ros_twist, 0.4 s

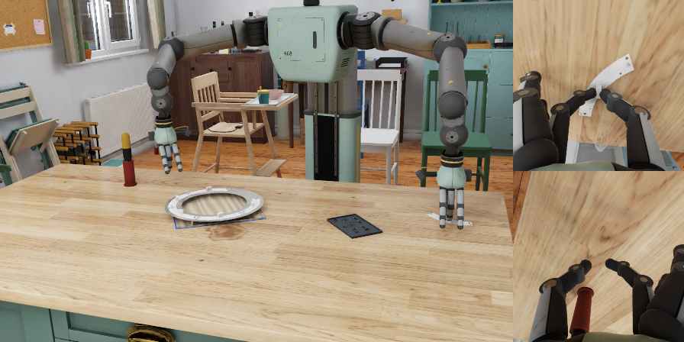R 553 -317 66, 0 0 -100, 56 83 0, 20, tips 0 -20 145, 23 102 129, 0 18 146, -23 101 131. L 428 655 20, 0 0 -100, -93 -36 0, 3, tips 0 11 145, 23 -87 141, 0 -10 147, -23 -89 140. Base. Camera 1987 1095 622, -78 -56 -28, -57 82 -4

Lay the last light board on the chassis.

right_twist: {linear: {x: 0.000, y: 0.000, z: 0.000}, angular: {x: 0.00, y: 0.00, z: 0.00}}
right_gripper: {position: 0.020}
right_thumb: {thumb_x: 0.000, thumb_y: 0.000, thumb_z: 0.000}
right_index: {index_x: 0.000, index_y: 0.000, index_z: 0.000}
right_middle: {middle_x: 0.000, middle_y: 0.000, middle_z: 0.000}
right_ring: {ring_x: 0.000, ring_y: 0.000, ring_z: 0.000}
left_twist: {linear: {x: 0.000, y: 0.000, z: 0.044}, angular: {x: 0.00, y: 0.00, z: 0.00}}
left_gripper: {position: 0.000}
left_thumb: {thumb_x: 0.000, thumb_y: 0.000, thumb_z: 0.000}
left_index: {index_x: 0.000, index_y: 0.006, index_z: 0.003}
left_middle: {middle_x: 0.000, middle_y: 0.000, middle_z: 0.000}
left_ring: {ring_x: 0.000, ring_y: 0.007, ring_z: 0.003}
cmd_vel: {linear: {x: 0.000, y: 0.000}, angular: {z: 0.000}}
